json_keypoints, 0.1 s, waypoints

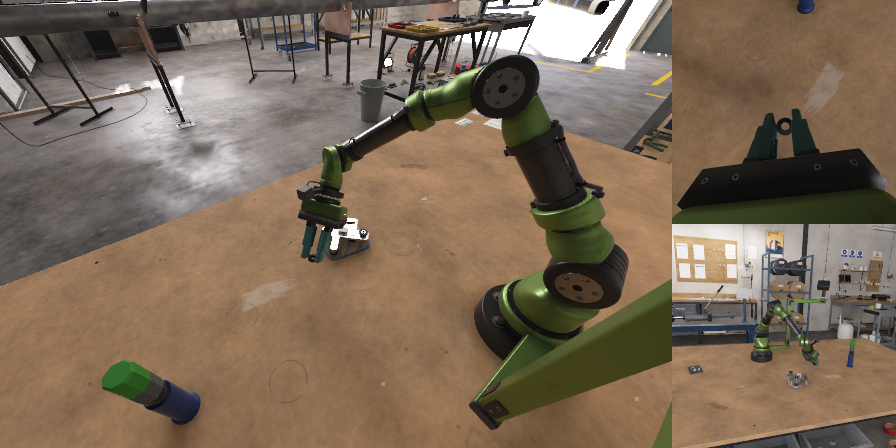R 367 280 96, -34 56 -76, 85 52 0, 23. Camera 46 452 550, 57 -42 -70, -59 -80 0
{"arm": {"points": [407.5, 213.0, 187.1, 348.3, 269.0, 96.3, 385.2, 291.5, 96.5]}}

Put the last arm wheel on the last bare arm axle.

{"arm": {"points": [438.3, 167.6, 182.9, 382.4, 231.3, 96.0, 414.5, 249.0, 96.1]}}
